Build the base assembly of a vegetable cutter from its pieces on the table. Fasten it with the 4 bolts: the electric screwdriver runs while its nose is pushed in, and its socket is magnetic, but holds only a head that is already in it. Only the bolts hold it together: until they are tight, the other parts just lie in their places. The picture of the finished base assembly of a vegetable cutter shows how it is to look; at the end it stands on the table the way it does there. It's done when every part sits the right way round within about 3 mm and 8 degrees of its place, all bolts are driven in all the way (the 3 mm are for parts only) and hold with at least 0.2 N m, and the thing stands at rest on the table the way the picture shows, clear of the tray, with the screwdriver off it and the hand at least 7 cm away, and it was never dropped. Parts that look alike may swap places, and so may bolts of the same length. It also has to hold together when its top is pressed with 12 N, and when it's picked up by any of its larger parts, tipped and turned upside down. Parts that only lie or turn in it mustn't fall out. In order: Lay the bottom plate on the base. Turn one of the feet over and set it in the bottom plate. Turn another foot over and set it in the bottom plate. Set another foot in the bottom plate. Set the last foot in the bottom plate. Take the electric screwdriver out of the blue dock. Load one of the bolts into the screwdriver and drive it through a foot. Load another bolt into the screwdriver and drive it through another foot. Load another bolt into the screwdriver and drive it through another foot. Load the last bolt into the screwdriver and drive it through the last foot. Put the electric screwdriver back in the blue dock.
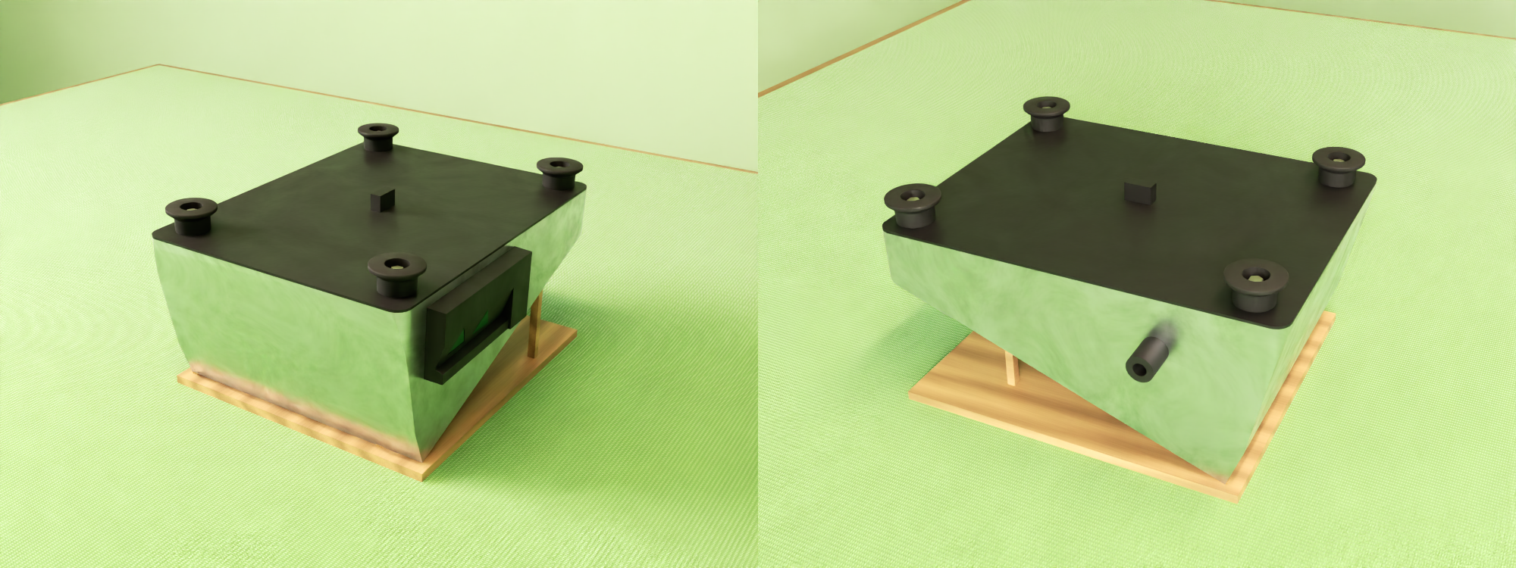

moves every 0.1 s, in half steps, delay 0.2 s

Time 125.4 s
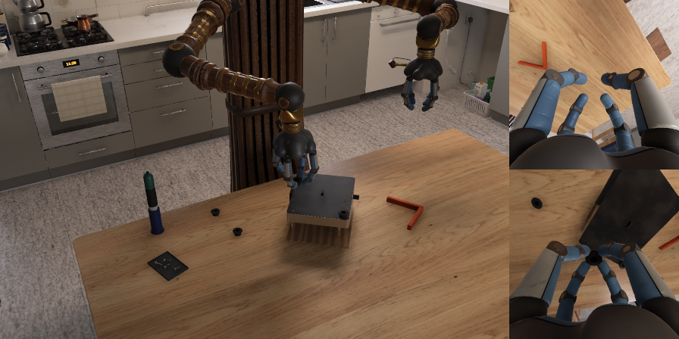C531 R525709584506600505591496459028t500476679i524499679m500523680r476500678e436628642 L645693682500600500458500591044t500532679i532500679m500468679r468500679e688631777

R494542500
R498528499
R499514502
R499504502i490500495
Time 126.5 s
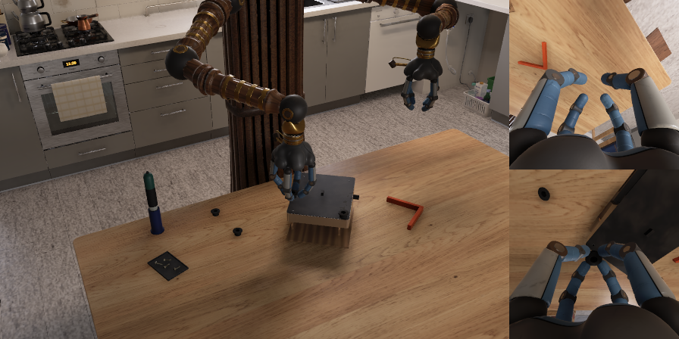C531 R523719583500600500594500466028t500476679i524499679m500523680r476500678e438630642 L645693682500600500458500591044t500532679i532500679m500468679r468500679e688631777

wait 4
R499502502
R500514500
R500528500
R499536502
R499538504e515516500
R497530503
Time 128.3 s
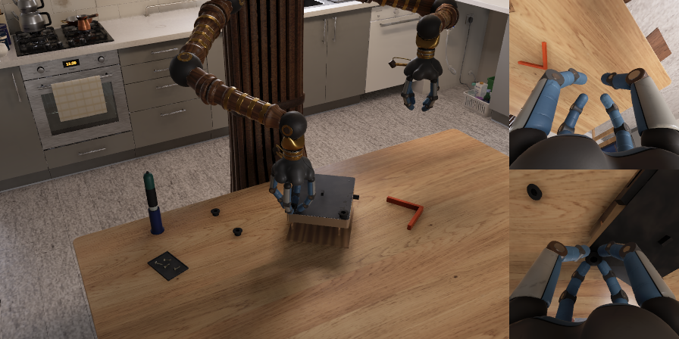C531 R522731582500600500594500466028t500476679i524499679m500523680r476500678e440636643 L645693682500600500458500591044t500532679i532500679m500468679r468500679e688631777

Rt500506497i492500496m500490495r508500496
Rt500502499i497500499m500496499r503500499
Rt500499500i501500500m500501500r499500500
Rt500499500i501500500m500501500
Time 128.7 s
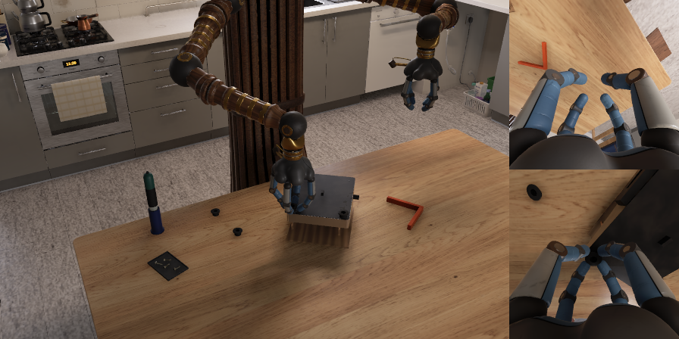C531 R522732582500600500594500466028t500475679i523499679m500523679r475499678e440637643 L645693682500600500458500591044t500532679i532500679m500468679r468500679e688631777

Rt500498500i502500500m500502500r498500500
Rt500498500i502500500m500502500r498500500
Rt500495500i505500500m500506500r495500500
Rt500495500i507501500m500508500r494501500
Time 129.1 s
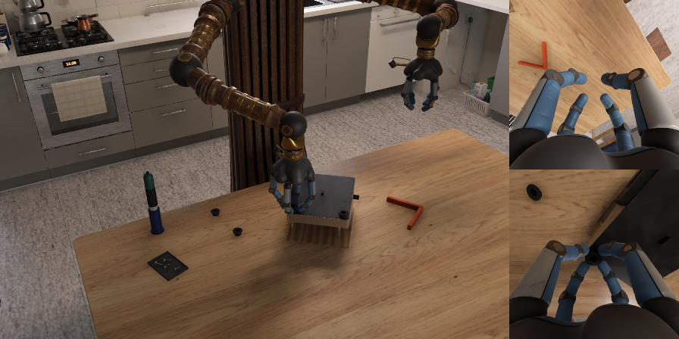C531 R522732582500600500594500466032t500473679i525499679m500525680r473499679e440637643 L645693682500600500458500591044t500532679i532500679m500468679r468500679e688631777

Rr496501500
Rm500504499
Rr499500500
hold
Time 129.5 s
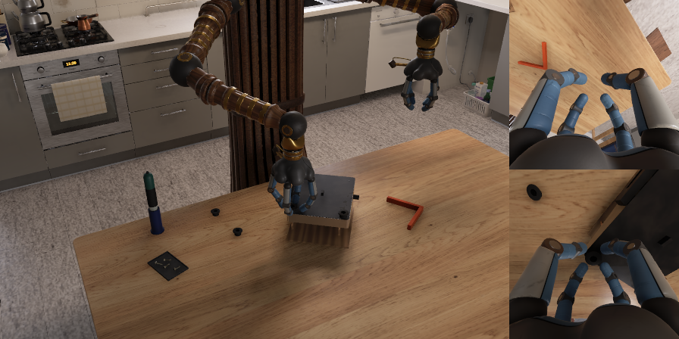C531 R522732582500600500594500466044t500468679i531500679m500532680r468500679e440637643 L645693682500600500458500591044t500532679i532500679m500468679r468500679e688631777

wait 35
R499496502
R498484501
R495468503
R482456505500508500500
R467454508500516500500
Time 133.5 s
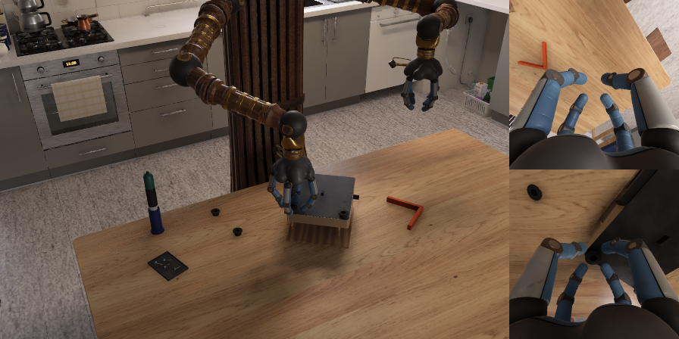C531 R522730582500600500594500466046t500467679i533500679m500533679r467500679e440636643 L645693682500600500458500591044t500532679i532500679m500468679r468500679e688631777

R447472511500524500500e460488512
R428500514500532500500i499500500m500499500
R422516514500536500500
R421520516502536501500e451516528
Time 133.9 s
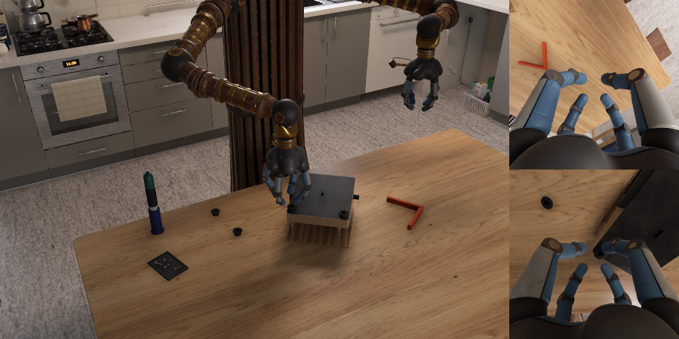C531 R517722583500600499591500458046t500467679i533500679m500533679r467500679e432632645 L645693682500600500458500591044t500532679i532500679m500468679r468500679e688631777

R424520515502536501500
R422518512500536500500
R422520512500536500500e456514532
R422524512500536500500t500501499r501500500
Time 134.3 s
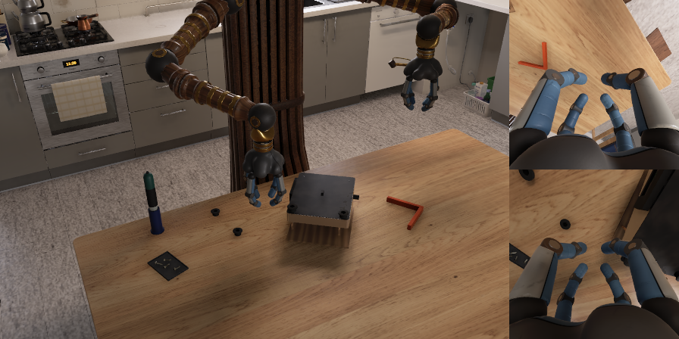C531 R500726586500600500576500435045t500467679i532500679m500532679r467500679e419636652 L645693682500600500458500591044t500532679i532500679m500468679r468500679e688631777

R428532514500534500500
R434540513500532500500
R454550510500522500500
R478556506499510502500e506526508
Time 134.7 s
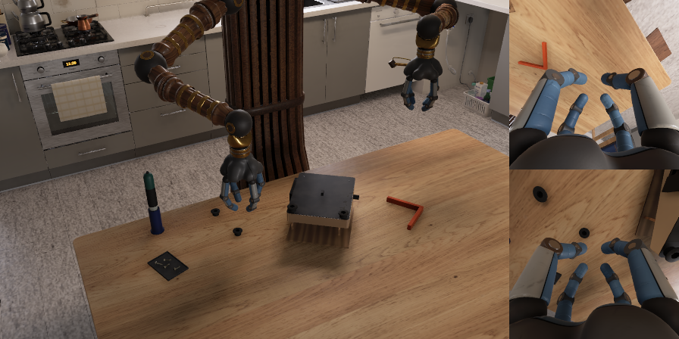C531 R483731588500600500555500416044t500468679i532500679m500532679r468500679e408640661 L645692682500600500458500591044t500532679i532500679m500468679r468500679e688631777

R493546504499504502500 L501500502
R497532503
R497516503
hold
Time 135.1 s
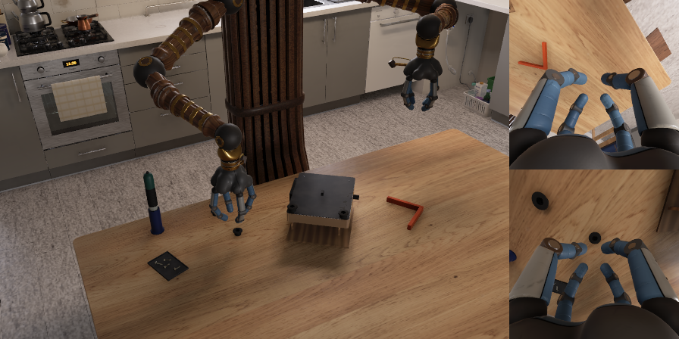C531 R474744590500600500542500409044t500468678i532500679m500532678r468500679e406646665 L645692682500600500458500591044t500532679i532500679m500468679r468500679e688631777

R499498502500500500500
hold
R501498502
hold
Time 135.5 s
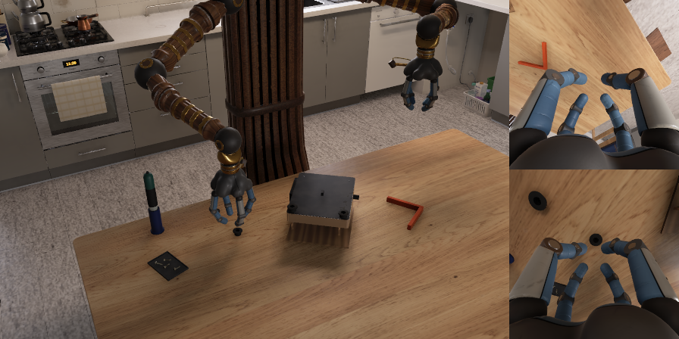C531 R474746590500600500542500409044t500468678i532500679m500532678r468500679e406647665 L645692682500600500458500591044t500532679i532500679m500468679r468500679e688631777

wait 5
R501504504
R504516507
R508530510
R509542513e517520498
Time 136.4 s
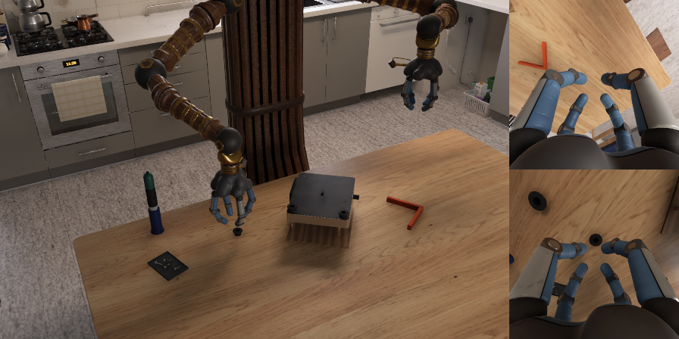C531 R474747590500600500542500409044t500468678i532500679m500532678r468500679e407647665 L645693682500600500458500591044t500532679i532500679m500468679r468500679e688631777

R506544510
R504540507
R504534507
R499526504
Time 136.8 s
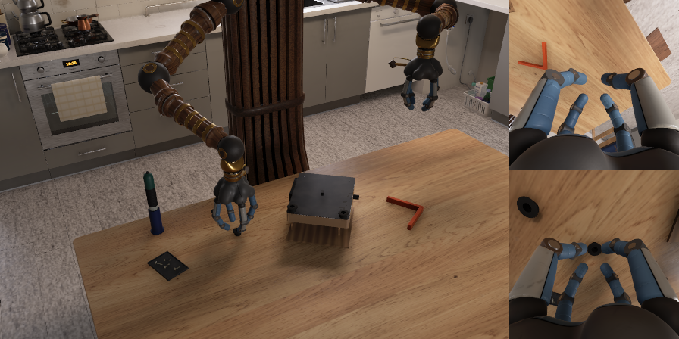C531 R475754592499600500542500409044t500468678i532500679m500532678r468500679e409651666 L645692682500600500458500591044t500532679i532500679m500468679r468500679e688631777

R497518503
R499508504
hold
hold
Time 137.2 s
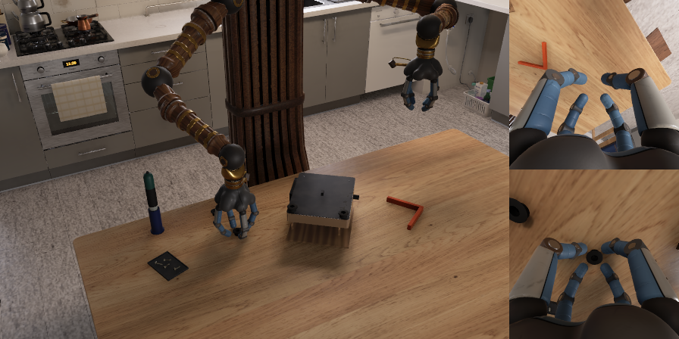C531 R476762593500600500542500409044t500468678i532500679m500532678r468500679e411655666 L645693682500600500458500591044t500532679i532500679m500468679r468500679e688631777

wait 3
R501496502
R503494503t500503500i496500500m500497500r504500500
Rt500504500i494500500m500496500r505500500
Rt500504500m500496500r505500500
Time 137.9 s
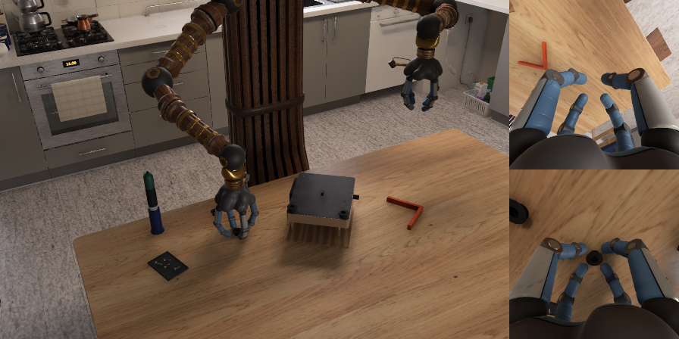C531 R476762593500600500542500409044t500469678i532500679m500532679r468500679e411655667 L645693682500600500458500591044t500532679i532500679m500468679r468500679e688631777

Rt500504500i494500499m500496500r505500500
Rt500504500i494500499m500496500r505500500
Rt500504500i495500500m500496500r505500500
Rt500502500i501500500m500495500r501500500
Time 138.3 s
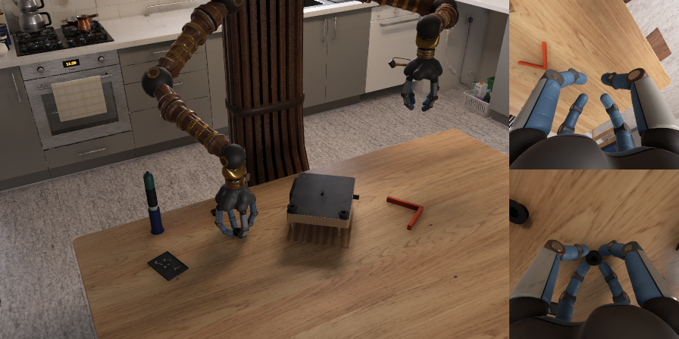C531 R476762593499600500542500409034t500474679i525500679m500528679r474500679e411655666 L645693682500600500458500591044t500532679i532500679m500468679r468500679e688631777

Rt500499500i500500499m500495500r500500499
Rt500503498i494500497m500496498r506500497
R499498502t500506497i488500495m500493496r511500495
Rt500508496i487500494m500491494r513500494
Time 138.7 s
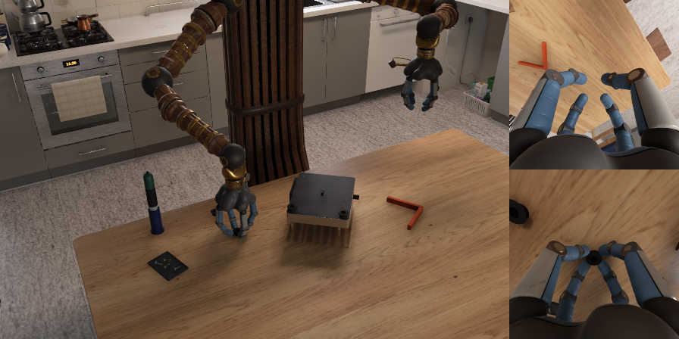C531 R476762593500600500542500409030t500475679i526500679m500525680r474500680e411655666 L645693682500600500458500591044t500532679i532500679m500468679r468500679e688631777

Ri488500495m500491495r512500495
hold
Rt500507497
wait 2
Ri489499495
hold
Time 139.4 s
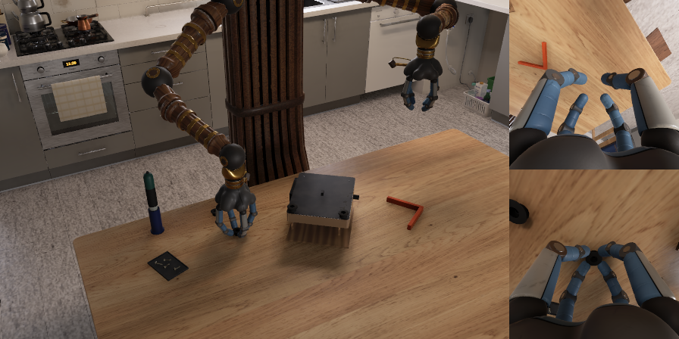C531 R476762593500600500542500409028t500476678i524500679m500524678r476500679e411655666 L645693682500600500458500591044t500532679i532500679m500468679r468500679e688631777

hold
hold
hold
hold
hold
Rr512499495
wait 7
R499494502
R501480502
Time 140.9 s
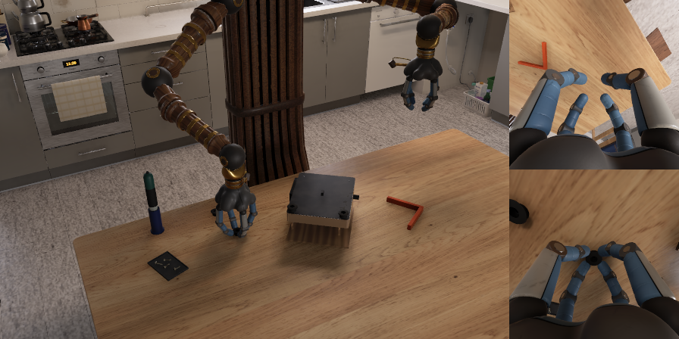C531 R476762593500600500542500409028t500476678i524500679m500524678r476500679e411655666 L645693682500600500458500591044t500532679i532500679m500468679r468500679e688631777

R501464502e496480491
R505454503i489499495r512499494
R511450505
R518444509
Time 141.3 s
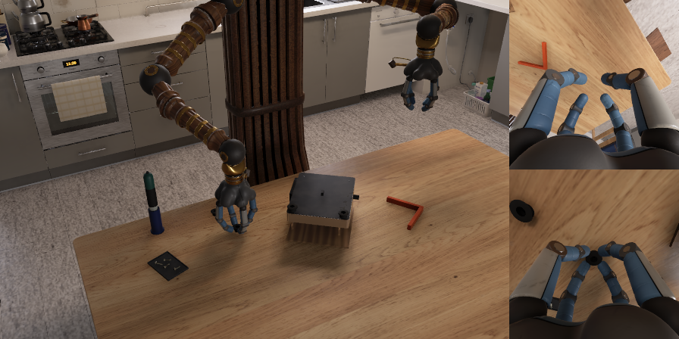C531 R476757593499600500542500409028t500476678i524500679m500524678r476500679e409653666 L645692682500600500458500591044t500532679i532500679m500468679r468500679e688631777

R526436511
R536430514e506468479
R545426516
R555424519
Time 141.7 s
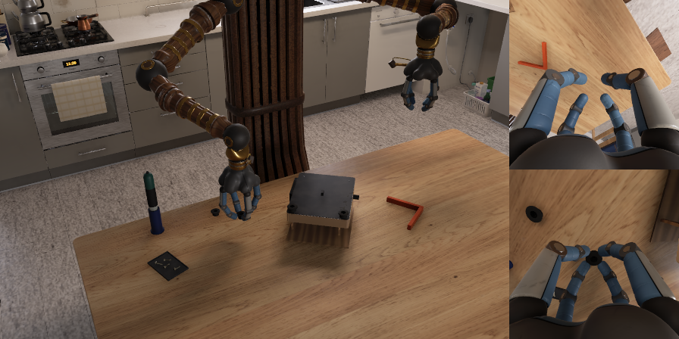C531 R481744595500600499542500409028t500476678i524500679m500524678r476500679e407648665 L645693682500600500458500591044t500532679i532500679m500468679r468500679e688631777

R562424523
R566426524e527470468
R568434523i489498495
R574446524
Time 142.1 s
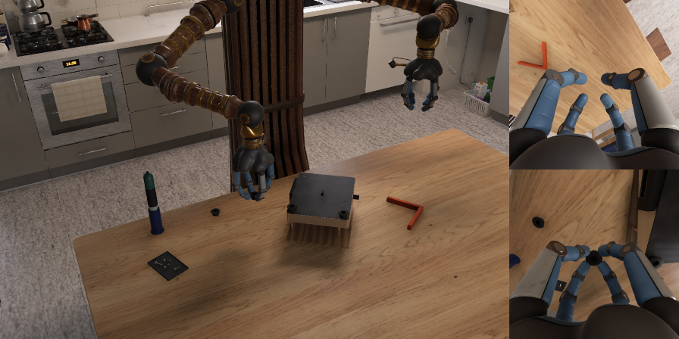C531 R492729598500600499542500409028t500476678i524500679m500524678r476500679e409642661 L645693682500600500458500591044t500532679i532500679m500468679r468500679e688631777

R581460524e552488462
R586470525m499492497
R590478526
R594482528e571500465
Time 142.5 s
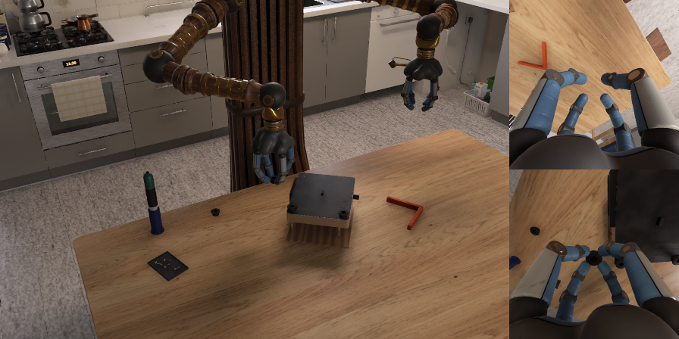C531 R511716604499600499542500409028t500475679i524499679m500524678r476500679e417637653 L645693682500600500458500591044t500532679i532500679m500468679r468500679e688631777

R594484529m499492496
R591486533
R588488534e573500474
R589486532i489499495
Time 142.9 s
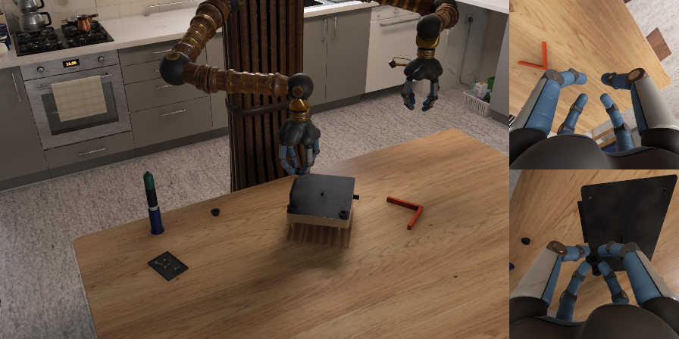C531 R529713609499600500542500409028t500475679i524499679m500524679r476499679e432636646 L645693682500600500458500591044t500532679i532500679m500468679r468500679e688631777

R591484531
R594486529e586498480
R594490529
R589496532e584500488
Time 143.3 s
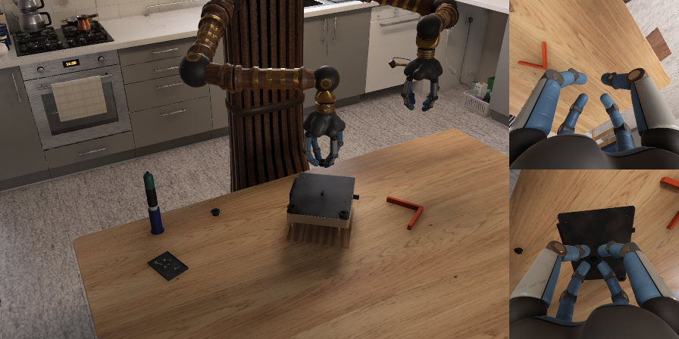C531 R552710617499600500542500409028t500475679i524499679m500524678r476499679e448637641 L645693682500600500458500591044t500532679i532500679m500468679r468500679e688631777

R579506530
R556524521
R532540513
R511540505e519518507
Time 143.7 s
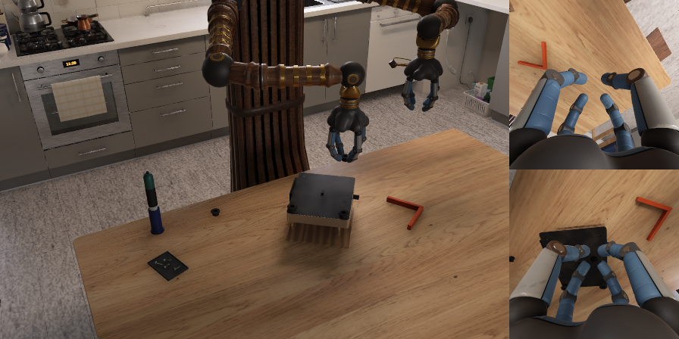C531 R569710622499600500542500409028t500475679i524499679m500524678r476499679e466636638 L645693682500600500458500591044t500532679i532500679m500468679r468500679e688631777

R501528502
R498514501
hold
hold
